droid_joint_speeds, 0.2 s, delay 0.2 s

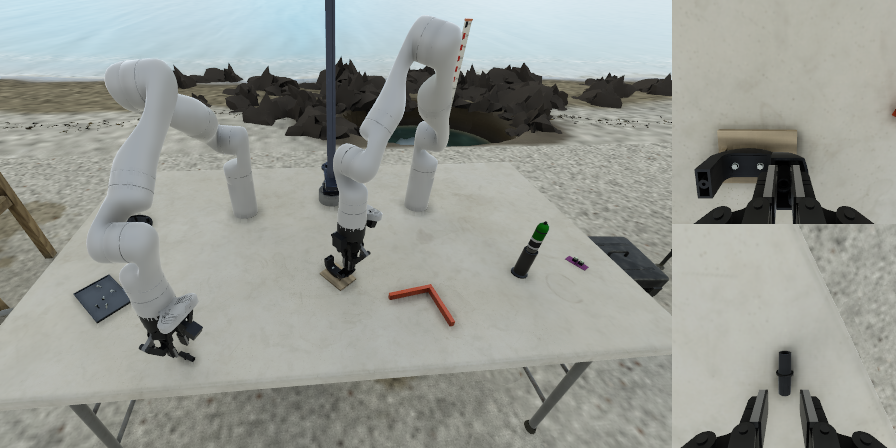R joints -12 52 -8 75 7 53 65, 636 -409 51, 1 1 -100, 88 -47 0, 26. L joints 31 40 -14 96 13 45 0, 431 14 82, 0 0 -100, 78 63 0, 11. Camera 1085 -98 741, -78 9 -62, 9 100 2

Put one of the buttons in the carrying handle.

[0.00, 0.00, 0.00, 0.00, 0.00, 0.00, 0.00, 0.69, 0.00, 0.00, 0.00, 0.00, 0.01, -0.01, 0.01, 1.00]
